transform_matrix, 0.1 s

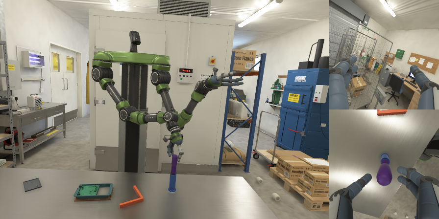R 475 331 981, 0 0 -100, -87 -50 0, 57, tips 0 -36 145, 12 37 146, -12 38 146. L 565 605 1463, 59 77 23, 73 -64 25, 118, tips 0 68 145, 12 -67 146, -12 -67 147. Base. Camera 1471 210 1433, -98 4 -17, 3 100 6
right matrix: 0.496 -0.869 -0.001 0.475 -0.869 -0.496 0.000 0.331 -0.001 0.000 -1.000 0.981; gripper: 0.057; thumb: 0.000 -0.036 0.145; index: 0.012 0.037 0.146; middle: -0.012 0.038 0.146
left matrix: -0.342 0.728 0.594 0.565 -0.017 -0.637 0.771 0.605 0.940 0.254 0.230 1.463; gripper: 0.118; thumb: 0.000 0.068 0.145; index: 0.012 -0.067 0.146; middle: -0.012 -0.067 0.147
base: 0.000 0.000 0.000

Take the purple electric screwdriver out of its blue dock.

right matrix: 0.496 -0.869 0.000 0.475 -0.869 -0.496 0.002 0.332 -0.001 -0.001 -1.000 0.939; gripper: 0.016; thumb: 0.000 -0.012 0.139; index: 0.012 0.017 0.143; middle: -0.012 0.018 0.143
left matrix: -0.342 0.728 0.594 0.565 -0.016 -0.637 0.771 0.606 0.939 0.254 0.230 1.463; index: 0.012 -0.066 0.146; middle: -0.012 -0.066 0.146
